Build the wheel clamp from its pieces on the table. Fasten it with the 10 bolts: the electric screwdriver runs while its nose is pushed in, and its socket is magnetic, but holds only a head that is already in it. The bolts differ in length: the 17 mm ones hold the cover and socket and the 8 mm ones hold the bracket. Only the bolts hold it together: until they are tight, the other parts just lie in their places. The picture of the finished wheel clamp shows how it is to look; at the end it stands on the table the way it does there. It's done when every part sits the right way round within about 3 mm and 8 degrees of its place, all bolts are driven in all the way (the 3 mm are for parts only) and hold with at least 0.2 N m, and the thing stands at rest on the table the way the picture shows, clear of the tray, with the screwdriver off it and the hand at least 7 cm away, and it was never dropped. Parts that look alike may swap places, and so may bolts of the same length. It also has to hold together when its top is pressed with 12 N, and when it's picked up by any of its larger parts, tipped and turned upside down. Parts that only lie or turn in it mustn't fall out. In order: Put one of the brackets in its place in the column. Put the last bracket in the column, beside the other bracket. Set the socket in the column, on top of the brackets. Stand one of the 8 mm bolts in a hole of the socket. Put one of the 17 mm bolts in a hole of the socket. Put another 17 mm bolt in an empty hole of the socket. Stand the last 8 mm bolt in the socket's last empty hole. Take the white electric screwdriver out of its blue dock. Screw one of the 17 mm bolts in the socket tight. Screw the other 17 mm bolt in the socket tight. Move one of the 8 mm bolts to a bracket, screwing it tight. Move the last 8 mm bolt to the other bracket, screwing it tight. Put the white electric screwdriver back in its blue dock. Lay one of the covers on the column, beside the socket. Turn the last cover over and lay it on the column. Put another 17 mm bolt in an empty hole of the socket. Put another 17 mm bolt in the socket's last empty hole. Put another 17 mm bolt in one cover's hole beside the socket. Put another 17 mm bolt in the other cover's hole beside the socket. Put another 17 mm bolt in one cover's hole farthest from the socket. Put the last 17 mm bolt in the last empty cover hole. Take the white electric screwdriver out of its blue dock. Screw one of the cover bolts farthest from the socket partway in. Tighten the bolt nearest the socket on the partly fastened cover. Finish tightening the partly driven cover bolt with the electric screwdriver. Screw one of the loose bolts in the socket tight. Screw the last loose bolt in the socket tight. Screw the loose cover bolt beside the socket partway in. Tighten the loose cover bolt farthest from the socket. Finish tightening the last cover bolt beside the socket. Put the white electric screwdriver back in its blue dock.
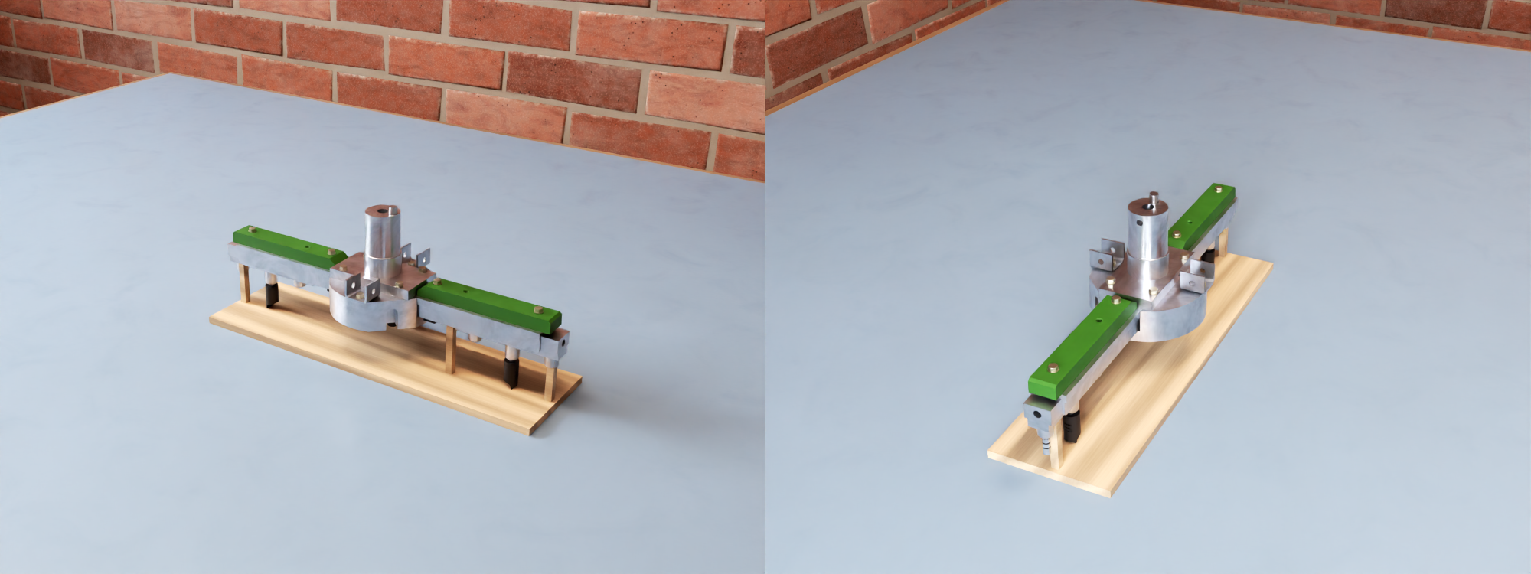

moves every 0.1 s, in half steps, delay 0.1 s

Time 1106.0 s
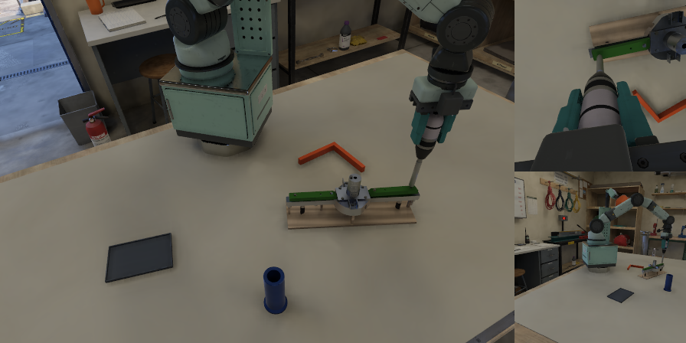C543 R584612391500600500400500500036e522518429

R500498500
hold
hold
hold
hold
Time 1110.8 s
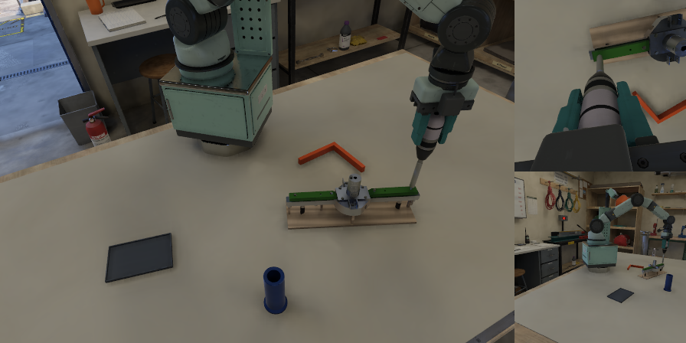C543 R584611390500600500400500500036e522518429

R500506500
R500506500
R499506497
R499508497
hold
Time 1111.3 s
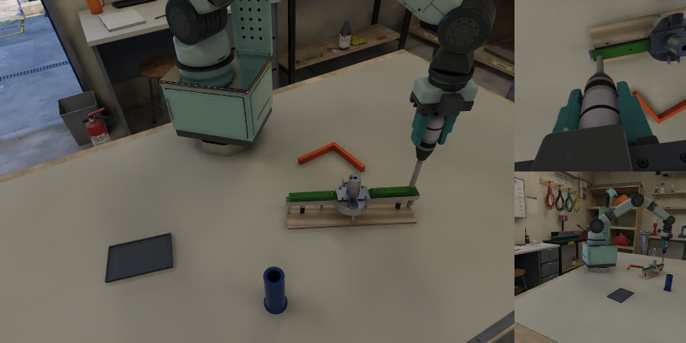C543 R584612390500600501400500500036e522518429

hold
hold
hold
R499508497
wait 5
R498508499
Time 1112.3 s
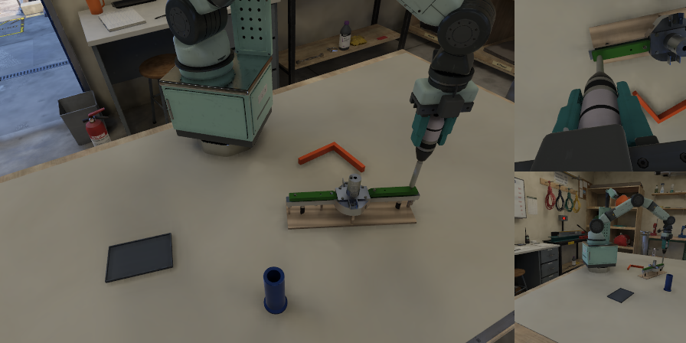C543 R584612390500600501400500500036e522519428

hold
hold
hold
hold
hold
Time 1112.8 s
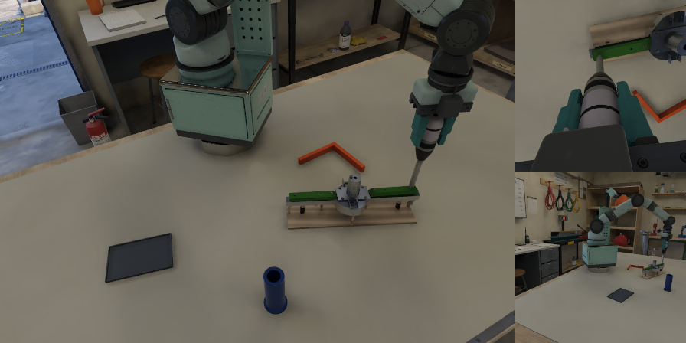C543 R584613390501600501400501500036e522518428

hold
hold
hold
R499508494
hold
